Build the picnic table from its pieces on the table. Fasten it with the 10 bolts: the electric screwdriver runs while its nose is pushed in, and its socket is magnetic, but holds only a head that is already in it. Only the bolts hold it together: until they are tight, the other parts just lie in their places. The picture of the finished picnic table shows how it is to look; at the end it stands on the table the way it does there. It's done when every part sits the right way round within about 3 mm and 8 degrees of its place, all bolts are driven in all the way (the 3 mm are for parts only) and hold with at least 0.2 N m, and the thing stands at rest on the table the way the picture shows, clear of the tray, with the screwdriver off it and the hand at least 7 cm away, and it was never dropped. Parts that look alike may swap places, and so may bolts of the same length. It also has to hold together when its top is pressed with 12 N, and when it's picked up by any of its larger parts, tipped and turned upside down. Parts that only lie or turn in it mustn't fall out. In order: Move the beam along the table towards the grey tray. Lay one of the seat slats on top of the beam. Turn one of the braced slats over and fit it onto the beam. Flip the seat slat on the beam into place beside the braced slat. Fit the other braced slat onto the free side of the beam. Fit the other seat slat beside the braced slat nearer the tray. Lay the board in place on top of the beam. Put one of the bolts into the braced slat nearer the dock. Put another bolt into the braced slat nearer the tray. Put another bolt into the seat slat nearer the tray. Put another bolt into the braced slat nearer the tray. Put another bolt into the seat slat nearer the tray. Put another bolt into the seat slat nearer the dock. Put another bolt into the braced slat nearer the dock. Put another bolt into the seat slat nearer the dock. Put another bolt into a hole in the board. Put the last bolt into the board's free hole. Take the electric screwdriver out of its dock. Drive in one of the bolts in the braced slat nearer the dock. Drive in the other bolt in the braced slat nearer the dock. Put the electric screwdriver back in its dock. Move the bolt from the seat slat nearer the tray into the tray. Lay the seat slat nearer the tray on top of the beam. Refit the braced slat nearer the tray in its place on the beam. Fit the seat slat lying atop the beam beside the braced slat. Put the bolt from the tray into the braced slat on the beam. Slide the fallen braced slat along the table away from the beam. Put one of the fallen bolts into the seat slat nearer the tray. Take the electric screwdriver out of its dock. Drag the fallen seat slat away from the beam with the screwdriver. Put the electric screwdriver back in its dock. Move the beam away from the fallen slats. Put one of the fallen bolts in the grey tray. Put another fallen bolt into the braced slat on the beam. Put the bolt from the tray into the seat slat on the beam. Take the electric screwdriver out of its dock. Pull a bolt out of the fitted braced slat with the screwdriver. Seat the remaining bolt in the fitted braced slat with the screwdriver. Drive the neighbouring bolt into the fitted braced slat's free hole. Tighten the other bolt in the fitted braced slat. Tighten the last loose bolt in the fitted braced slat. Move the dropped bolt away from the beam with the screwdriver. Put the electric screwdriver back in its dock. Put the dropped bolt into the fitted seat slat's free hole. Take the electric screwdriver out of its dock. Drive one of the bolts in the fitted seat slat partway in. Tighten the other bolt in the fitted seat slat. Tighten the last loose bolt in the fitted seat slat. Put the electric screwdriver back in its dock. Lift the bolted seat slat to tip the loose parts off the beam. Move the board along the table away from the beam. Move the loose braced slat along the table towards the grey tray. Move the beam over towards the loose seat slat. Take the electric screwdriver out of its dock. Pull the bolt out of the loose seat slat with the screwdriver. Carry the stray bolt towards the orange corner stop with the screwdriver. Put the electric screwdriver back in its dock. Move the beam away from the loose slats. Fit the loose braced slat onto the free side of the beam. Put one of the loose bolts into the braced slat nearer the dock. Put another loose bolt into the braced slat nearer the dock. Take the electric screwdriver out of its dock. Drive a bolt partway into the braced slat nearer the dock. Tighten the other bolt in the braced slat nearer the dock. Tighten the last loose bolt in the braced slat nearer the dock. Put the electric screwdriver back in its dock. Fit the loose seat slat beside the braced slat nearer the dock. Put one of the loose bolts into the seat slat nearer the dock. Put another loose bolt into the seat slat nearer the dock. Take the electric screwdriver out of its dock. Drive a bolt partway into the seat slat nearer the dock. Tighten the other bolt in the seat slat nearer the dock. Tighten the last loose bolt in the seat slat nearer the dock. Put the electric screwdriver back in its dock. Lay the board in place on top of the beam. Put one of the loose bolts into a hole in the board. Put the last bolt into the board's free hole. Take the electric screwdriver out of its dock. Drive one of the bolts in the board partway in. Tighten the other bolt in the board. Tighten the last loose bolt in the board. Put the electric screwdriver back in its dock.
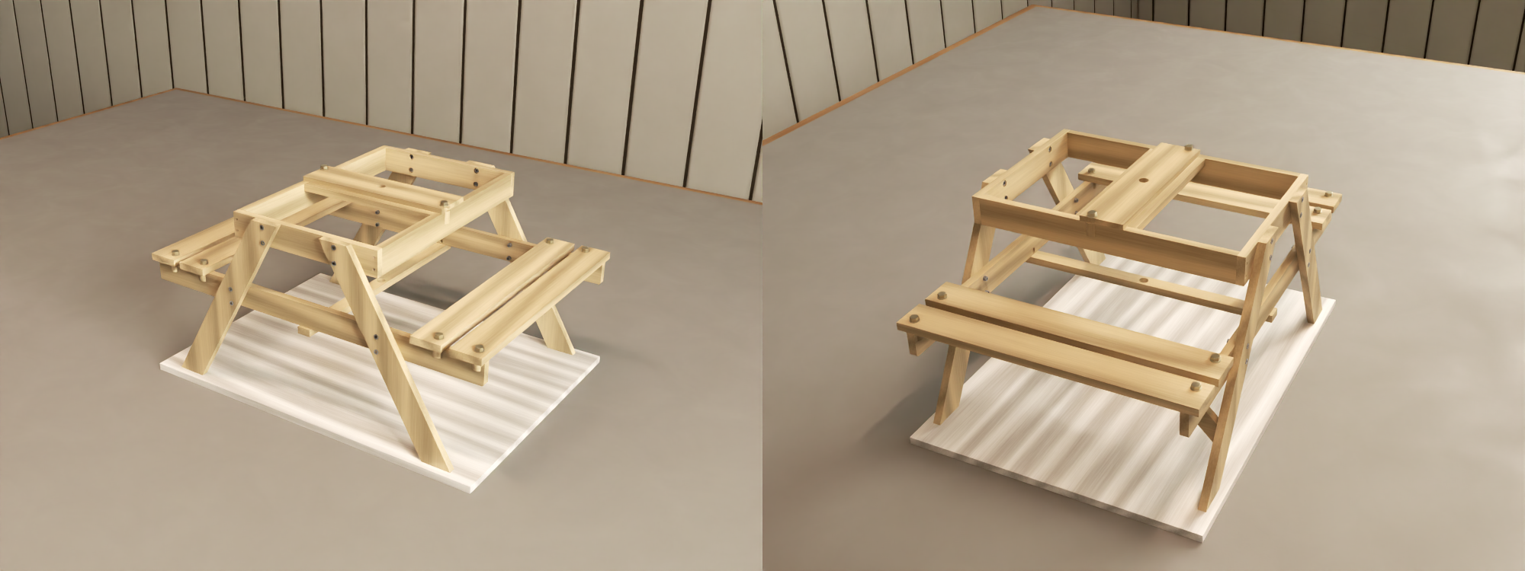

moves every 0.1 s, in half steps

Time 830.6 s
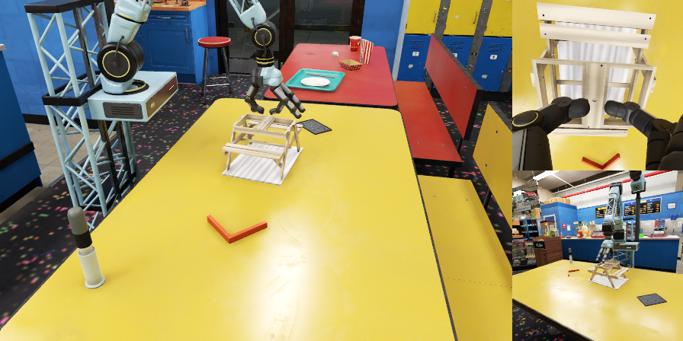C530 R508630596504600499594496466016t500478658i530624657m500518661r470625657e435469604

R539520555500488500500m500494500
R550524568500484500500t500502500m500495500e545526535
R557526576500484500500t500502500
R562528579499484497500t500500499i500500501m500496498r500499501
R561528576499482497500t500504497i500495504m500491495r500494505
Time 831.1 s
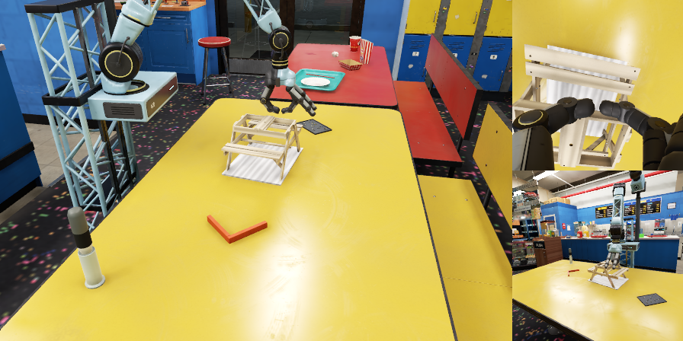C530 R523637615504600499598496481005t500484658i530624657m500512660r470625657e447477613

R561526576501482498500t500501500i500501500m500501500r500499500
R563524577501484498500m500502501r500501499
R564524575501484498500
R562526574501482498500m500502501
R560528575501482498500
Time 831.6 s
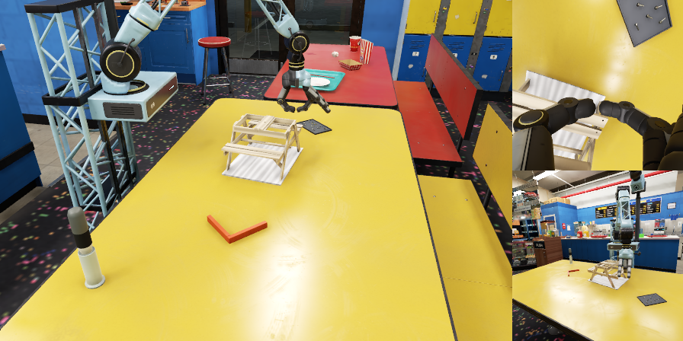C530 R540644636504600500600496497004t500485658i530625657m500512660r470625657e460488622

R558528574501484498500
R558528574502484496500
R560528575501484498500
R561526576501482498500
R560524575501482498500
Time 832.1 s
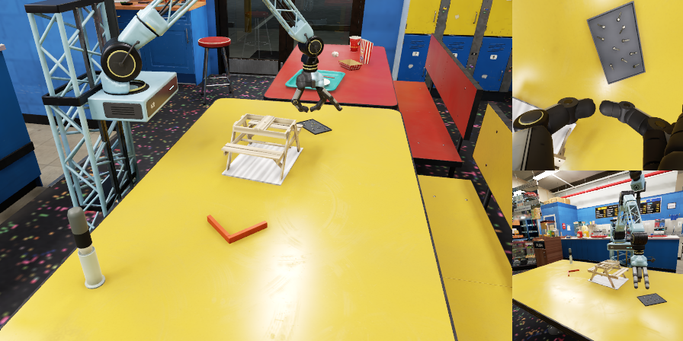C530 R555651655504600500599496511005t500485658i530625657m500513660r470625657e472502631

R555522566500486496500
R547520557500488496500
R532514542501492498500
R520508522501494498500
R510502507
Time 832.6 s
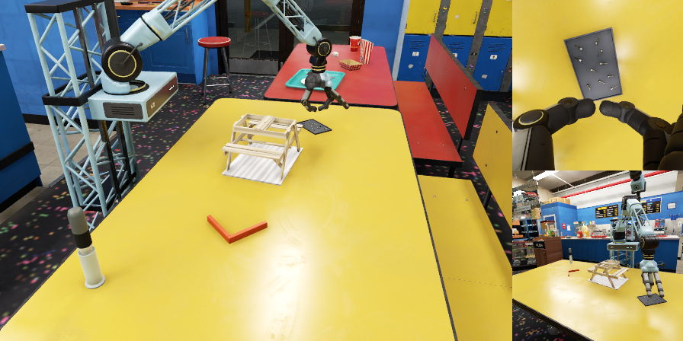C530 R566656668505600501597495522005t500485658i530625657m500513660r470625657e479513637

hold
hold
hold
hold
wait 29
R500500500500502500500t500498500m500502500
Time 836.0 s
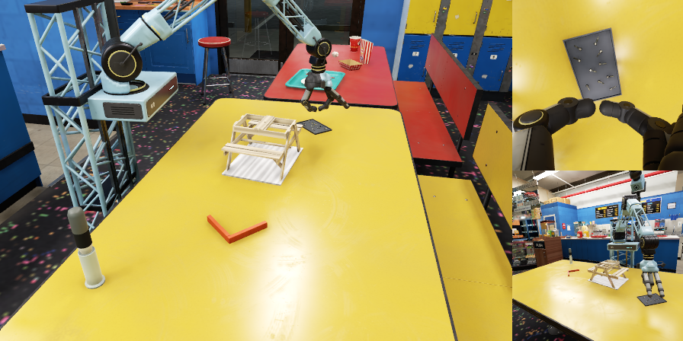C530 R566656668506600501597494522005t500485658i530625657m500513660r470625657e479513637

R498504499502508501500t500495500m500506500
R497508496501516503500t500494500m500507500
R498514492499526502500m500505500
R495520493499538502500
R493526492501550503500
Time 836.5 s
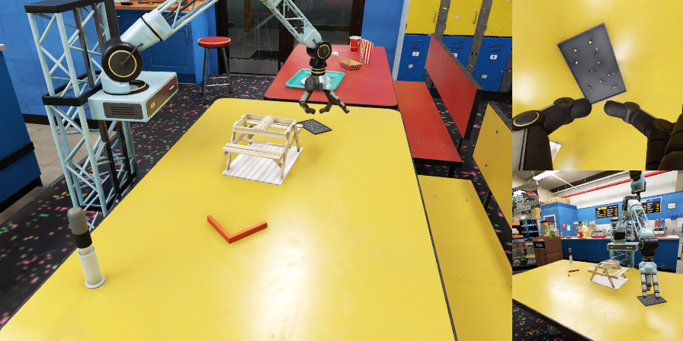C530 R565659667504600500600496502017t500479658i530625657m500519660r470625657e479514640

R494530490501556503500t500499500
R492534489501556503500
R491534491501552503500
R493530492501544503500
R496526495501532503500
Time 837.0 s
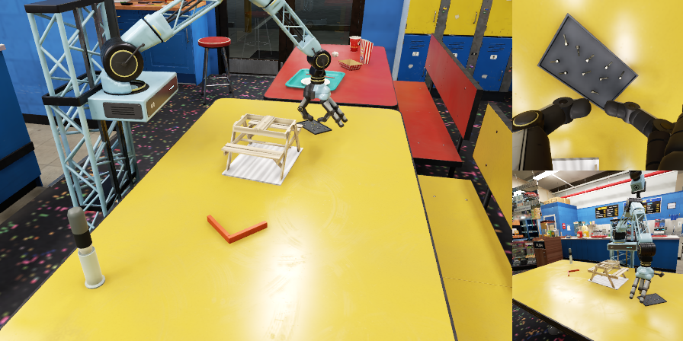C530 R564667664501600500589499454018t500479658i530625657m500519660r470625657e480520645

R497520496500518500500
R497514496500508500500
hold
hold
hold
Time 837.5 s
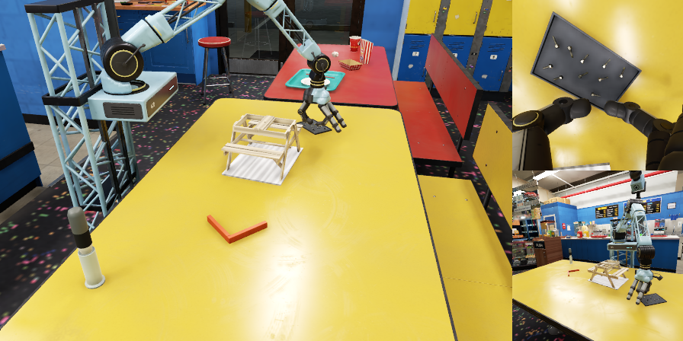C530 R563671664500600500584499446018t500479658i530625657m500519660r470625657e481522646

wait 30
R500500500
R500506500
R500514500
R501522503499500497500
R501526503
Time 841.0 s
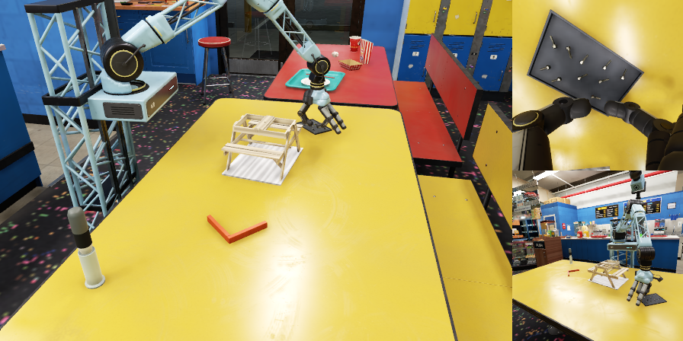C530 R563673664500600499584499446018t500479658i530625657m500519660r470625657e482523647

R500522500
R501514498
R504506497
R509502496
R511500492
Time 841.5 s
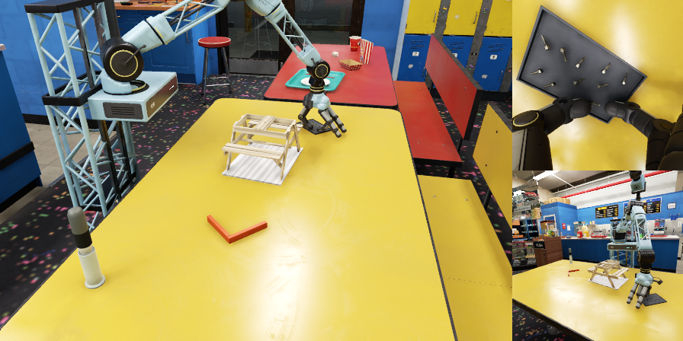C530 R564677664501600499584498446018t500479658i530625657m500519660r470625657e483526647

R512498490
R511498492
R513500493
R507498495
R501492498t500501500m500501501
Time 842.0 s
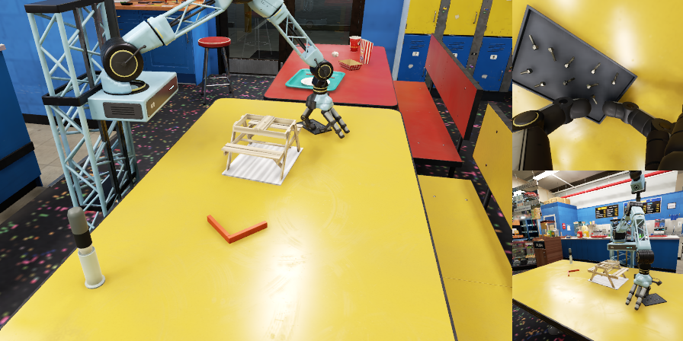C530 R567677662501600499584499446015t500479658i530625657m500517659r470625657e484527646

R499486497t500505500m500498501
R497484496m500496501
R496478491t500505500m500495500
R492472489t500501499i500499501m500498499
R494472490t500505497i500495504m500492495r500495504
